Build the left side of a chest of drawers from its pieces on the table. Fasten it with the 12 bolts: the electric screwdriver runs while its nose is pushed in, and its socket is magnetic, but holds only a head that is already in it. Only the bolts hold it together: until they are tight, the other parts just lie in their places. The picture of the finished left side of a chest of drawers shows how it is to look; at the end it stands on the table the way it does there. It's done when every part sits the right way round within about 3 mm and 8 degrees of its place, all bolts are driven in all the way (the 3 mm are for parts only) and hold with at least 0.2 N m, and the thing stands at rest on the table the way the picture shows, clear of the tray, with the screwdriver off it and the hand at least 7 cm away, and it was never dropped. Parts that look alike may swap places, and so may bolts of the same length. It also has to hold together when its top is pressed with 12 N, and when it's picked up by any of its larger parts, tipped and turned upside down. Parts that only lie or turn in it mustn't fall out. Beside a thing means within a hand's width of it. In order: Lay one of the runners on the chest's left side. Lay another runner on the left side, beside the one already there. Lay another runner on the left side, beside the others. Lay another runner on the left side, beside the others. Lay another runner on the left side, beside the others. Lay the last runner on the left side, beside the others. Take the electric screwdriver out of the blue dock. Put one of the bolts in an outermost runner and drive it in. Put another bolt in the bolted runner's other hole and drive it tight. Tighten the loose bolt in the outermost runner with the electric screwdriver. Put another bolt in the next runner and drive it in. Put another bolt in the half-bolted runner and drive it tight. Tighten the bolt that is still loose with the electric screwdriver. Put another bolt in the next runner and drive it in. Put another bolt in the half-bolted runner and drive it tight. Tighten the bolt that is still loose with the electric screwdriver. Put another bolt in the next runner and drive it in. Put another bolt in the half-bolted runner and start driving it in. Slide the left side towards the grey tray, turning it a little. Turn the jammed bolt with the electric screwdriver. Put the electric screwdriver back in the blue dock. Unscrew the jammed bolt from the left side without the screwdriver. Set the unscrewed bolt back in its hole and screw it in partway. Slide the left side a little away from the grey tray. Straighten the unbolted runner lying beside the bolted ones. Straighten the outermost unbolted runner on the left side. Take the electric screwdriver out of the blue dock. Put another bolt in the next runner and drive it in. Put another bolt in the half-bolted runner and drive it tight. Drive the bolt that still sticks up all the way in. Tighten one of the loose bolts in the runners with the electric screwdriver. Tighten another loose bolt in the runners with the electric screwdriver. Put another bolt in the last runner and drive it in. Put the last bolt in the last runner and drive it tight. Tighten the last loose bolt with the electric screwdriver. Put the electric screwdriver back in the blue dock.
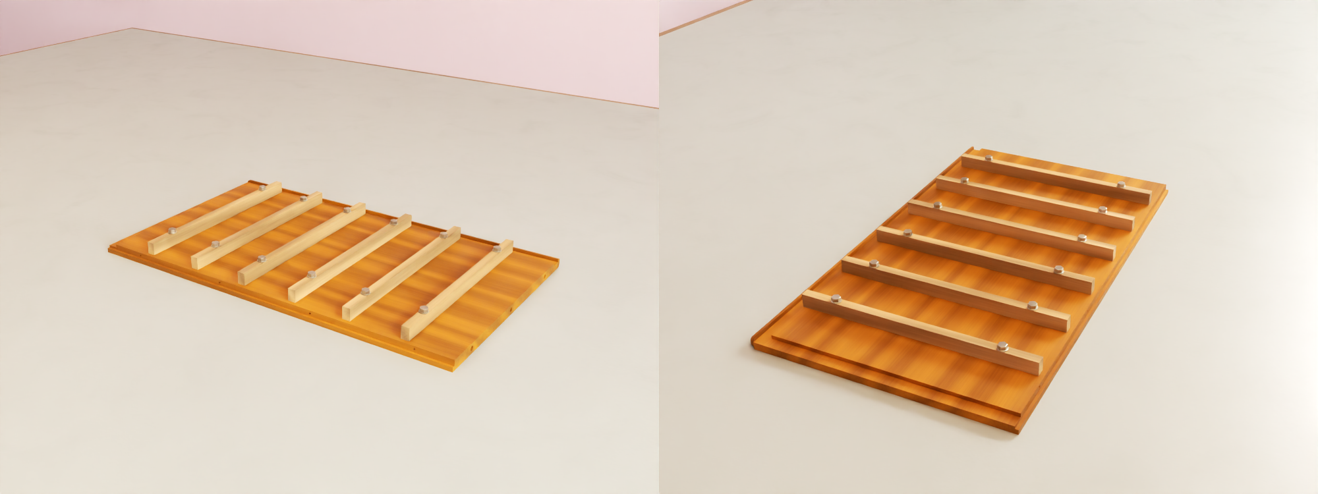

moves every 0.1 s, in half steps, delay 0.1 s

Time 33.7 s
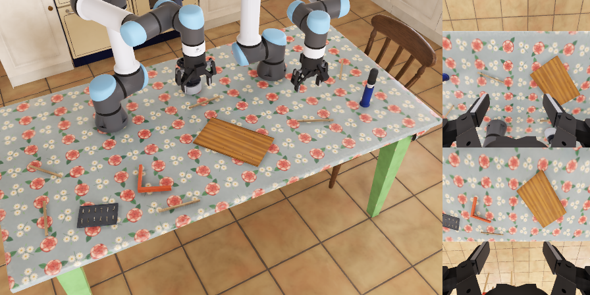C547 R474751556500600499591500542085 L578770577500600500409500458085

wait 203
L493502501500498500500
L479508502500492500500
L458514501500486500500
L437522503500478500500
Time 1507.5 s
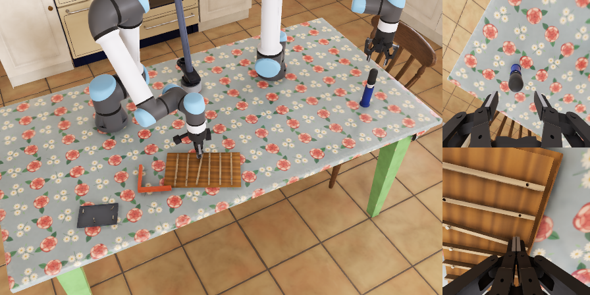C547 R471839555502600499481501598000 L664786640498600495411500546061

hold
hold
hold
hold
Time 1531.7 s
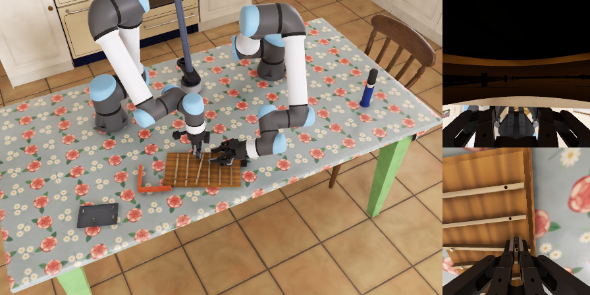C547 R470839555501600500514500599005 L485837553408537513486499401051

hold
hold
hold
hold
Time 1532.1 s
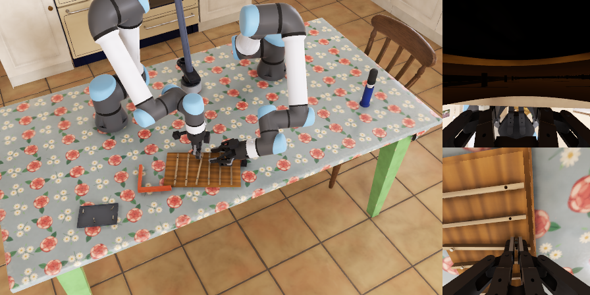C547 R470839555501600500514500599005 L485837553408537513486499401051

hold
hold
hold
hold
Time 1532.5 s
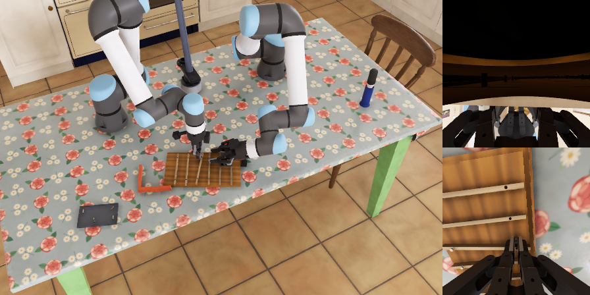C547 R470839555501600500514500599005 L485837553408537513486499401051

hold
hold
hold
hold
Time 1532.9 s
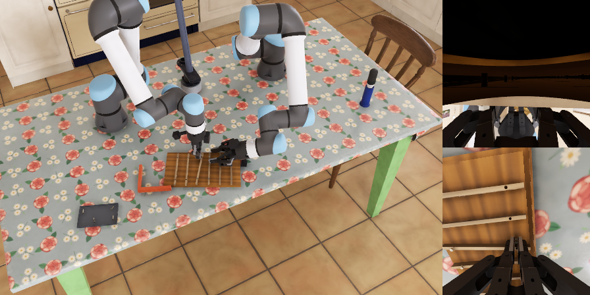C547 R470839555501600500514500599005 L485837553408537513486499401051

hold
hold
R503500499499500502514
R503500499499500502505
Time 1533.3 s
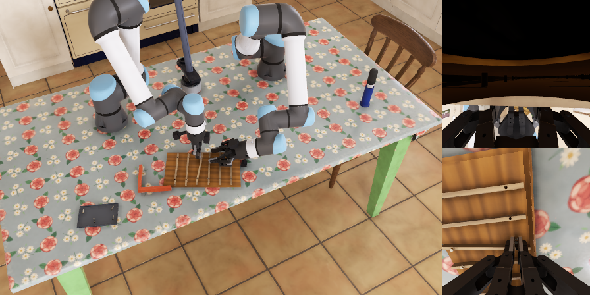C547 R470839555501600500514500599005 L485837553408537513486499401051

R500500500
hold
hold
hold
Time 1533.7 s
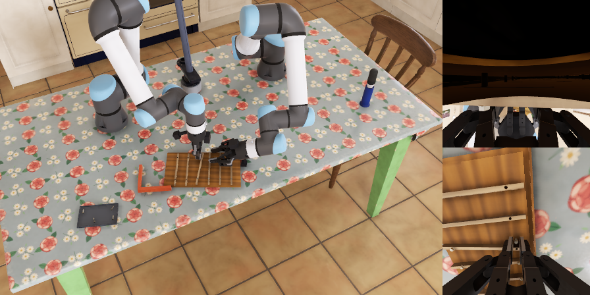C547 R471839555501600499514501599011 L485837553408537513486499401051

hold
hold
R500498500
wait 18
R500500500500500500489
hold
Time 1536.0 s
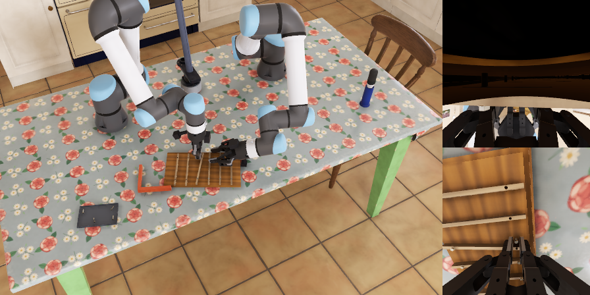C547 R471839555500600499514501599011 L485837553408537513486499401051

hold
hold
R500506500
hold
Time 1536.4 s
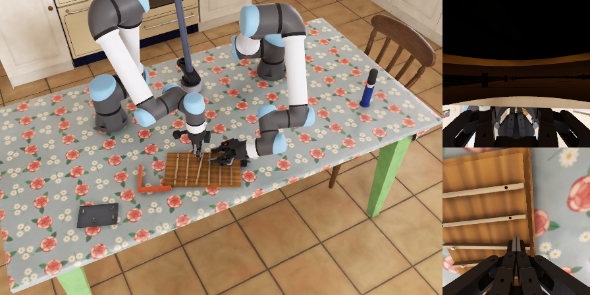C547 R471839555500600499514501599000 L485837553408537513486499401051

hold
hold
hold
hold
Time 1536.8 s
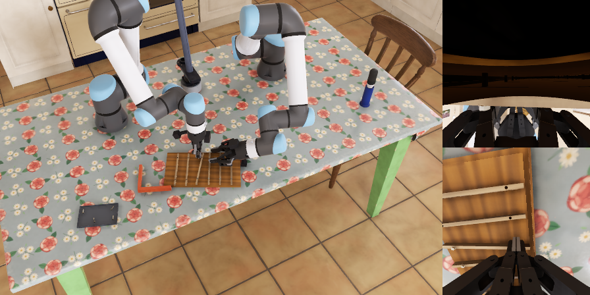C547 R471839555500600499514501599000 L485837553408537513486499401051

hold
hold
hold
hold
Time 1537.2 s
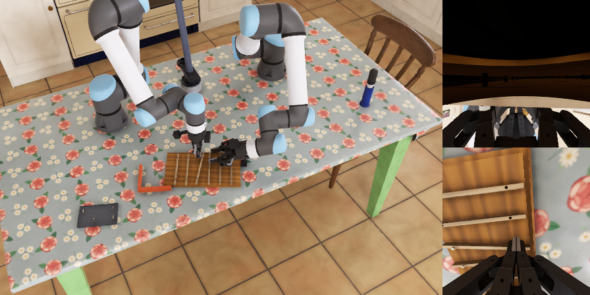C547 R471839555500600499514501599000 L485837553408537513486499401051

hold
hold
hold
hold
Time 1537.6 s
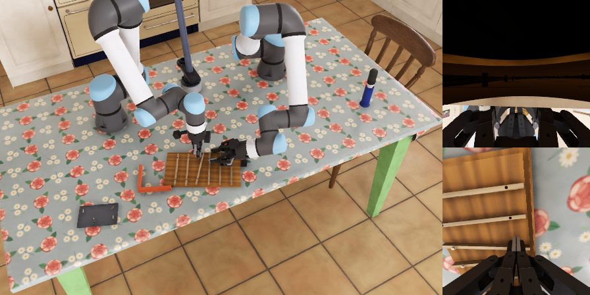C547 R471839555500600499514501599000 L485837553408537513486499401051

hold
hold
hold
hold
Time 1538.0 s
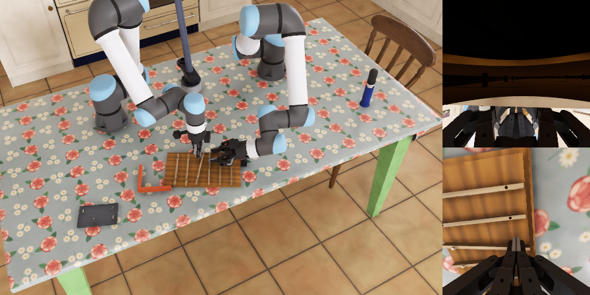C547 R471839555500600499514501599000 L485837553408537513486499401051

hold
hold
hold
R500502500500502500514
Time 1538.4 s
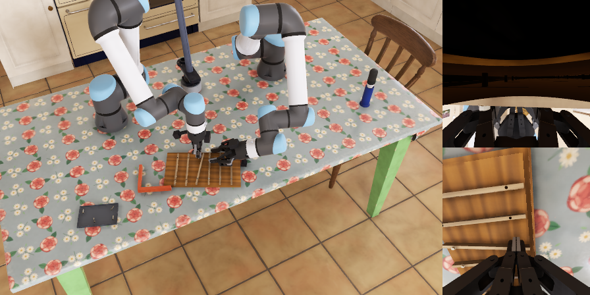C547 R471839555500600499514501599000 L485837553408537513486499401051

R500502500500502500505
R500504500
hold
hold
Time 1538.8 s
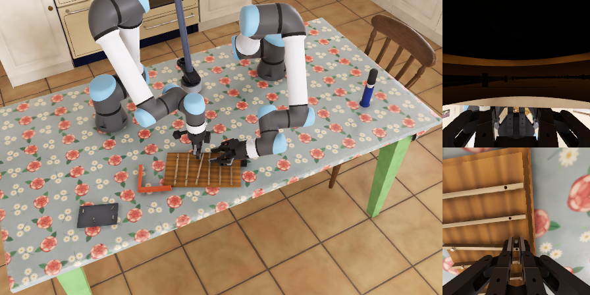C547 R471839555500600499515501599011 L485837553408537513486499401051

hold
R500500500
R500502500
R500504500
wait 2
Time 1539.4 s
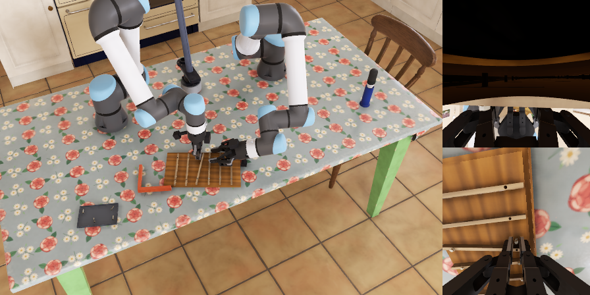C547 R471840555500600499515501599011 L485837553408537513486499401051

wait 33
R500498500
hold
hold
hold
hold
hold
hold
hold
hold
hold
hold
hold
hold
hold
hold
hold
hold
hold
R500500500500500500489
hold
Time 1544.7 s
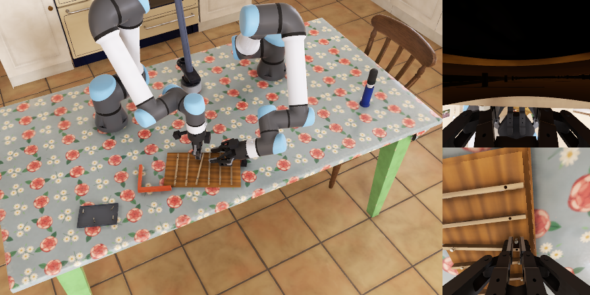C547 R471840555500600499515501599011 L485837553408537513486499401051

hold
hold
hold
hold
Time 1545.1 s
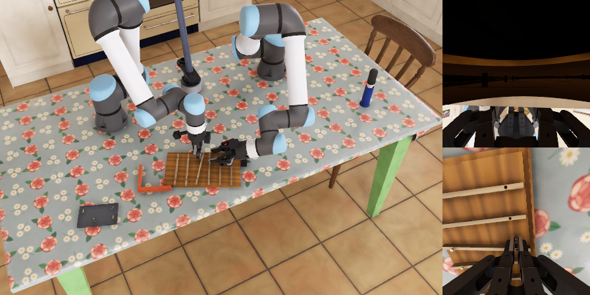C547 R471839555500600499515501599005 L485837553408537513486499401051

hold
hold
hold
hold
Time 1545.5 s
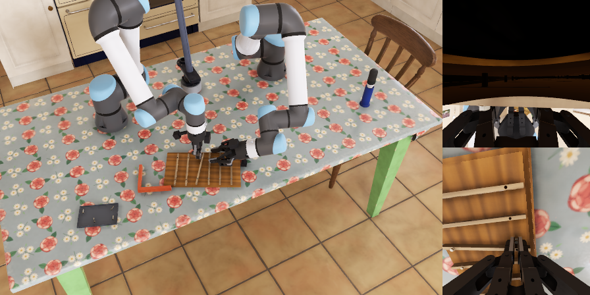C547 R471839555500600499515501599005 L485837553408537513486499401051

hold
hold
hold
hold
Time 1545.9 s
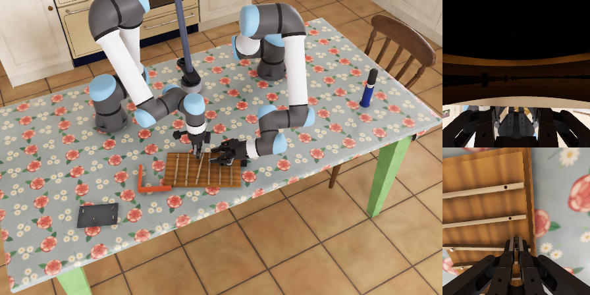C547 R471839555500600499515501599005 L485837553408537513486499401051

hold
hold
hold
hold
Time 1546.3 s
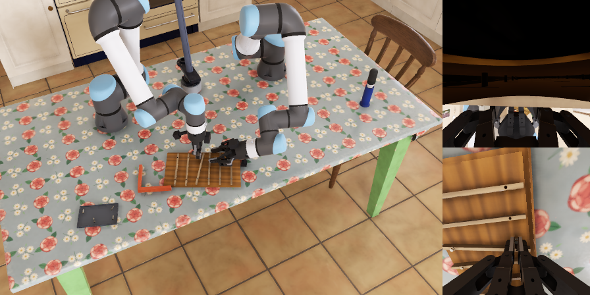C547 R471839555500600499515501599005 L485837553408537513486499401051

hold
hold
hold
hold
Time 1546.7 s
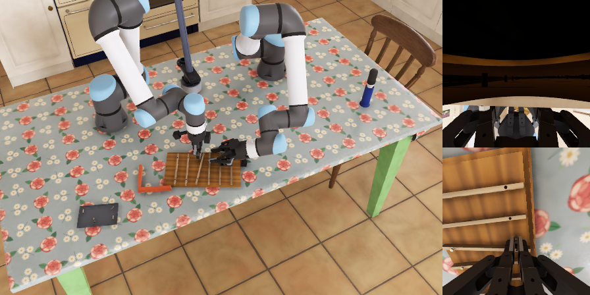C547 R471839555500600499515501599005 L485837553408537513486499401051

hold
hold
hold
R501500498500500500514
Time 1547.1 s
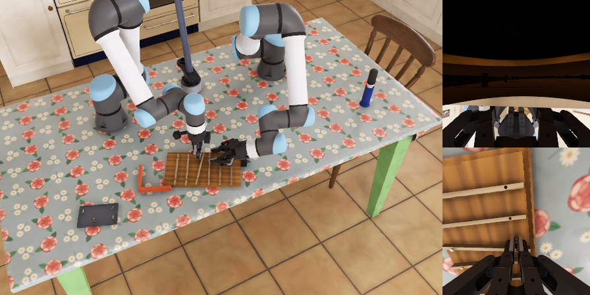C547 R471839555500600499515501599005 L485837553408537513486499401051

R501500498500500500505
hold
hold
hold
